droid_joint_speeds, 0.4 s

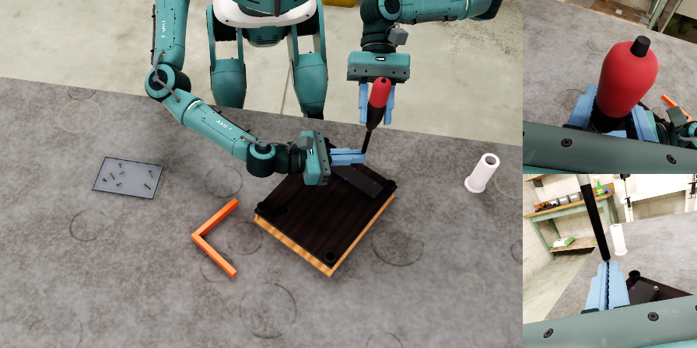R joints 64 11 -65 61 -43 47 -80, 559 129 894, 0 100 -10, 100 0 -1, 2. L joints 96 44 -76 113 -131 74 62, 574 136 1044, 86 -14 -50, -17 -99 0, 34. Torso joints 262. Base. Camera 1181 -144 1830, -54 6 -84, 10 100 0

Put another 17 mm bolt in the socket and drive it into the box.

[0.00, 0.00, 0.00, 0.00, 0.00, 0.00, 0.00, 1.00, -0.04, 0.01, -0.01, 0.03, -0.05, -0.01, 0.03, 0.91, 0.000, 0.000, 0.000, 0.000]
